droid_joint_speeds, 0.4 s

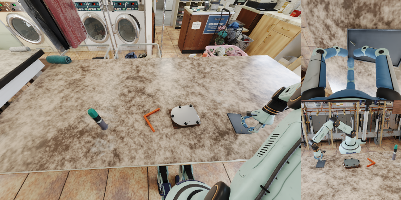R joints 52 41 82 4 68 -18, 276 -412 35, -25 19 -95, 76 -56 -32, 16, tips 0 -16 133, 14 8 133, -14 8 132. Torso joints 155. Base. Camera 57 207 639, 62 -3 -78, -4 -100 0

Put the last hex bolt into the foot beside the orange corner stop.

[-0.01, 0.00, 0.02, 0.00, -0.02, 0.01, 0.89, 0.000, 0.000, 0.000, 0.000, 0.000, 0.000, 0.000, 0.000, 0.000, 0.000, 0.000, 0.000, 0.000]
